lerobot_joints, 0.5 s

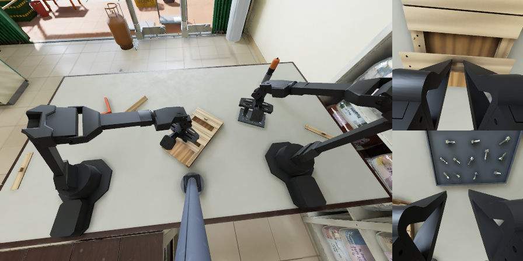R joints 30 -5 129 1 56 53, 301 -327 60, -1 1 -100, -40 -92 -1, 34. L joints 73 28 83 -1 70 31, 205 22 55, 2 2 -100, -66 -75 -3, 17. Head -6 60. Camera -94 -7 652, 50 -5 -87, -10 -100 0
{"right_j1.pos": 30.1, "right_j2.pos": -5.2, "right_j3.pos": 129.3, "right_j4.pos": 1.0, "right_j5.pos": 56.2, "right_j6.pos": 53.2, "right_grip.pos": 51, "left_j1.pos": 72.6, "left_j2.pos": 27.9, "left_j3.pos": 82.7, "left_j4.pos": -1.3, "left_j5.pos": 70.3, "left_j6.pos": 31.4, "left_grip.pos": 25, "pan.pos": -5.6, "tilt.pos": 60.0}

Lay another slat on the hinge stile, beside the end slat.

{"right_j1.pos": 6.7, "right_j2.pos": -9.7, "right_j3.pos": 134.3, "right_j4.pos": 0.6, "right_j5.pos": 55.7, "right_j6.pos": 33.5, "right_grip.pos": 50, "left_j1.pos": 72.8, "left_j2.pos": 28.7, "left_j3.pos": 82.9, "left_j4.pos": -1.2, "left_j5.pos": 69.0, "left_j6.pos": 30.7, "left_grip.pos": 19, "pan.pos": -5.6, "tilt.pos": 60.0}
